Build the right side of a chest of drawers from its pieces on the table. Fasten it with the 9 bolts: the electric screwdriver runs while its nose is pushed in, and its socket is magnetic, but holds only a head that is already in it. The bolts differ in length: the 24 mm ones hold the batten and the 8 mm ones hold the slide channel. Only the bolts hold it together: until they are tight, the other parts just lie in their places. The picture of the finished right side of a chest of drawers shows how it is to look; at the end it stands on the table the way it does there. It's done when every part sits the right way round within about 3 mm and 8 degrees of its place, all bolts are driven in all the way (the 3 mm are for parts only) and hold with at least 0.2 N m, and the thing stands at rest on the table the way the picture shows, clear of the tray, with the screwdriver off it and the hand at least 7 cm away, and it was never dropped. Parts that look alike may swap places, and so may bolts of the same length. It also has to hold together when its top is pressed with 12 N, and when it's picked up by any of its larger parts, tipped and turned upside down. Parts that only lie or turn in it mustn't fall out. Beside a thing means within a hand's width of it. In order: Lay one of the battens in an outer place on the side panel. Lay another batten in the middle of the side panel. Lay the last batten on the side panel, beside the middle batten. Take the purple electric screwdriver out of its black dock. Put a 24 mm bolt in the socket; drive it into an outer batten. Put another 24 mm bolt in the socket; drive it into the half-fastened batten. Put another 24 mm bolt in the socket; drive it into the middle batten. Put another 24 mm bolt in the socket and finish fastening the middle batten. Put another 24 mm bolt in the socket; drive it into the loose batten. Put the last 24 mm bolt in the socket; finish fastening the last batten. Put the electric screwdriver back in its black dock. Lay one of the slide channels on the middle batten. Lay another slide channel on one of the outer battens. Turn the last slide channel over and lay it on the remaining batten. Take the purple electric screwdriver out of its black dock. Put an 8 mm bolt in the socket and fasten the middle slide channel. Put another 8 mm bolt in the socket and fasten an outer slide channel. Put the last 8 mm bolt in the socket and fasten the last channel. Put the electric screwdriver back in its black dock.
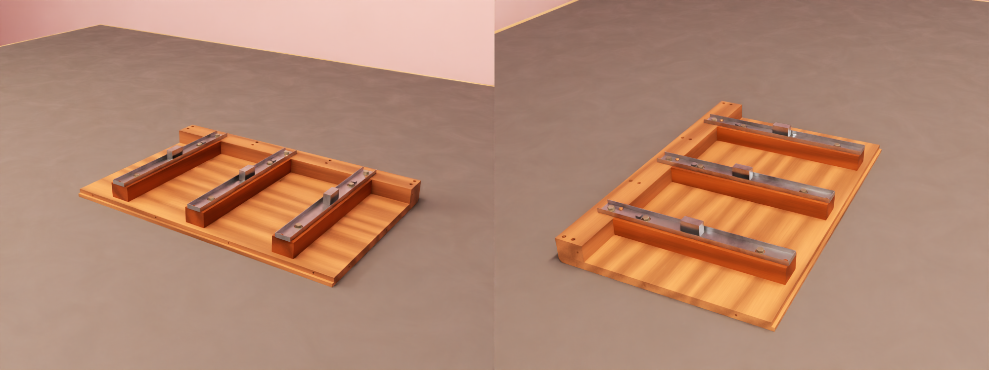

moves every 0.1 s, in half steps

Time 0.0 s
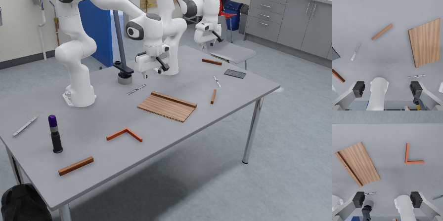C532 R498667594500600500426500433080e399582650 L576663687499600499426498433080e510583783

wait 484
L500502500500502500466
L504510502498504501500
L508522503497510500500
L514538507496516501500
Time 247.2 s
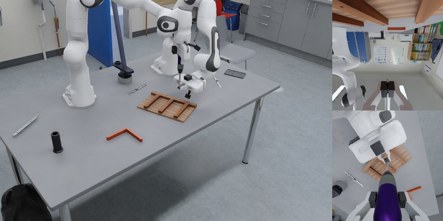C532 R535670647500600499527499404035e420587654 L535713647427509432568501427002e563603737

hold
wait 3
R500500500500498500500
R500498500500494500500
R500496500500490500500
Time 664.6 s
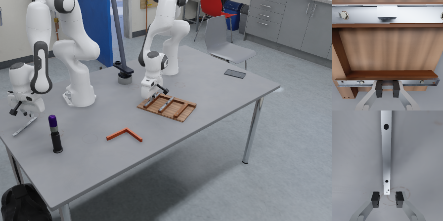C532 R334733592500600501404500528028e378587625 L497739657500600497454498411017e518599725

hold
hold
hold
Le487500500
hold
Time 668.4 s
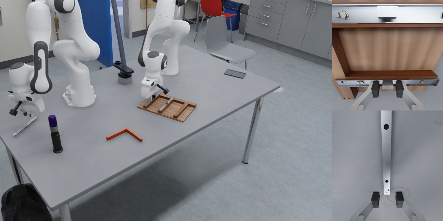C532 R334733592500600501404500528028e378587625 L497738657499600497454497411028e516599725

L500482500
L500468500
L500460500
L500462500
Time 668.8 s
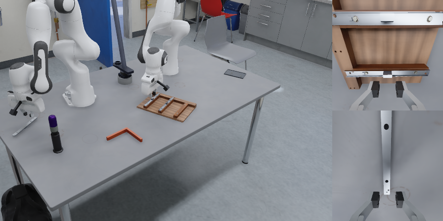C532 R334733592500600501404500528028e378587625 L497732657499600497454497411028e517595729

L500474500
L500486500
hold
hold
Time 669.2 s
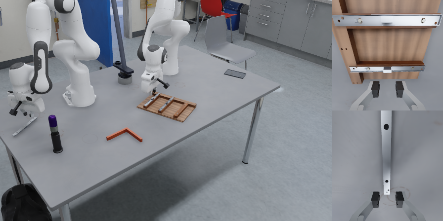C532 R334733592500600501404500528028e378587625 L497729657499600497454497411028e517594732

hold
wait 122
R500502500
R500508500
R501514502
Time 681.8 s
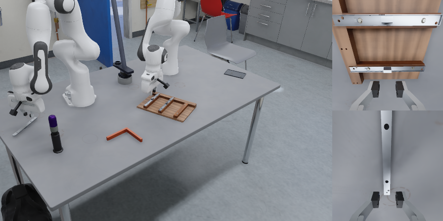C532 R334734592500600501404500528028e378588624 L497729657499600497454497411028e517594732

R501524502
R503530500498500501500
R503534500
R503532500
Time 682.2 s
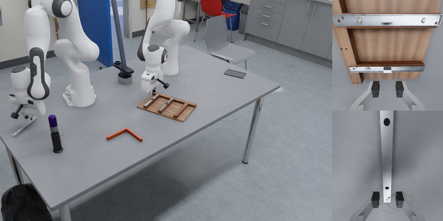C532 R334738592499600500404499528028e375592617 L497729657499600497454497411028e517594732

R500528500
R500520500
R499514498
R500508500500500500472
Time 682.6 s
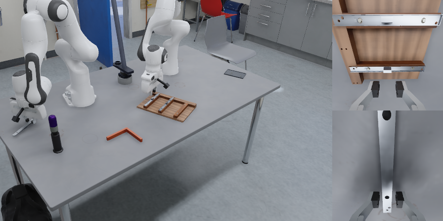C532 R334743592499600500404499528028e372595612 L497729657499600497454497411028e517594732

hold
R500500500
hold
hold
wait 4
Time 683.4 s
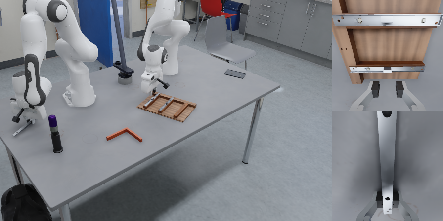C532 R334744592499600501404499528015e371596612 L497729657499600497454497411028e517594732

Re487498509
hold
R500500500
hold
R500500500
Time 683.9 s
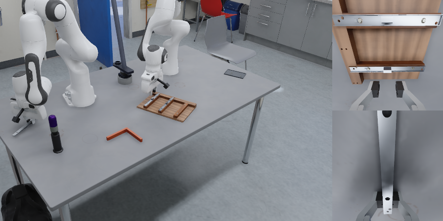C532 R334744592499600501404499528015e370595613 L497729657499600497454497411028e517594732

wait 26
R500498500
R500492500 L506496500501500502500
R502484499 L510492502505498503500
R502472499 L518488503509498508500
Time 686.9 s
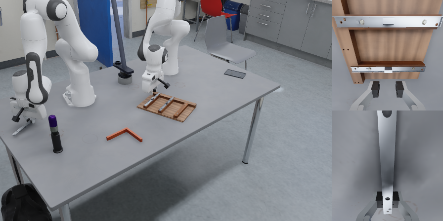C532 R334743592499600501404499528015e371594614 L498728658498600499455498411028e518593733

R507462496499500498500 L522486504513498515500
R521448490495502494500 L532478504515494521500
R538442483491504489500 L538474504516492528500
R559440473487506482500 L544470505514492538500
